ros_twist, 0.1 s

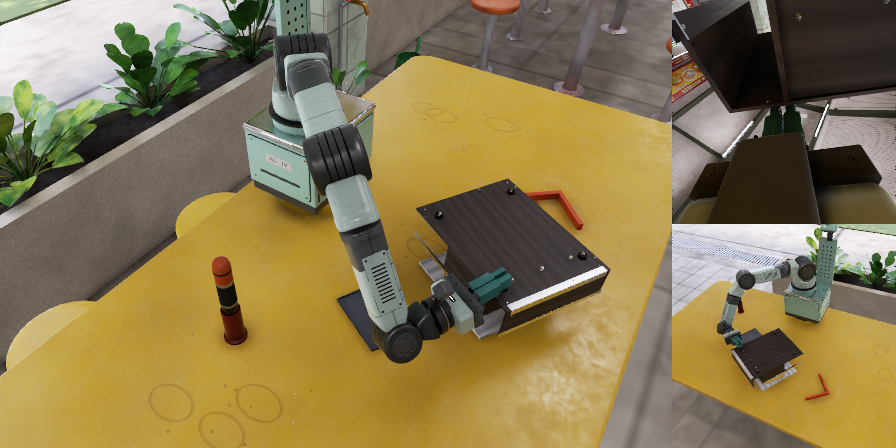R 555 -173 170, 49 85 21, -86 50 -4, 6. Camera 673 -879 911, -42 60 -68, 82 57 0

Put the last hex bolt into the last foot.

twist: {linear: {x: 0.000, y: 0.000, z: -0.009}, angular: {x: -0.07, y: -0.05, z: 0.00}}
gripper: {position: 0.000}
